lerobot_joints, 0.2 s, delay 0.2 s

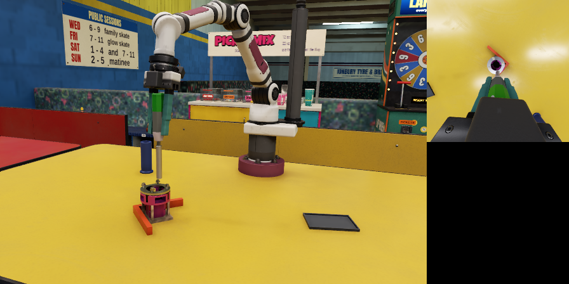R joints 21 35 75 -19 74 -33, 474 -172 214, 15 -2 -99, -16 -99 0, 28. Camera 1145 195 340, -93 -31 -20, -32 95 2
{"j1.pos": 20.8, "j2.pos": 34.8, "j3.pos": 74.7, "j4.pos": -18.6, "j5.pos": 73.6, "j6.pos": -33.0, "grip.pos": 35}

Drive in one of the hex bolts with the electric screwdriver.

{"j1.pos": 20.9, "j2.pos": 34.9, "j3.pos": 75.8, "j4.pos": -18.6, "j5.pos": 72.5, "j6.pos": -32.7, "grip.pos": 0}
